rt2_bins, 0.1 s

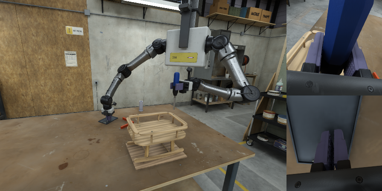R 397 -498 26, -16 -6 -98, -31 95 0, 5. L 389 57 375, 91 -42 -1, -42 -91 0, 32. Base. Camera 1154 319 519, -82 -51 -25, -54 84 3

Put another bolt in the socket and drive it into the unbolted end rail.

0 123 127 128 128 128 119 236 128 128 128 128 128 128 201 128 128 128
